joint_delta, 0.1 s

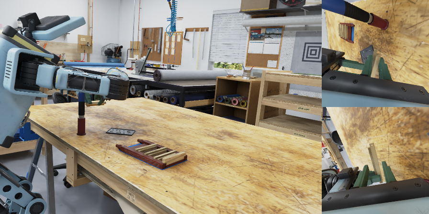R joints 110 38 -83 106 -76 52 60, 496 -17 160, -1 71 -71, 0 -71 -71, 36. L joints 105 40 -81 116 93 -51 71, 449 9 143, 1 -70 -71, -1 71 -70, 17. Torso joints 368. Base. Camera -291 -1409 447, 67 72 -19, 74 -67 6

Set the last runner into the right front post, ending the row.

R493486493495486489508500 L500500500500500500500483 B500500500
